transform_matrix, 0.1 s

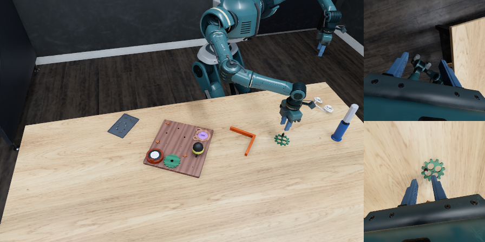R 573 -291 79, -1 0 -100, 84 -55 0, 31. L 421 319 153, 0 0 -100, 48 -88 0, 70. Base. Camera 877 -1278 1044, -50 49 -72, 71 71 -1
right matrix: 0.545 0.838 -0.009 0.573 0.838 -0.545 -0.005 -0.291 -0.009 -0.005 -1.000 0.079; gripper: 0.031
left matrix: 0.877 0.481 0.000 0.421 0.481 -0.877 0.001 0.319 0.000 -0.001 -1.000 0.153; gripper: 0.070
base: 0.000 0.000 0.000

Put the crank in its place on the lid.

right matrix: 0.544 0.839 -0.006 0.572 0.839 -0.544 -0.003 -0.290 -0.006 -0.003 -1.000 0.064
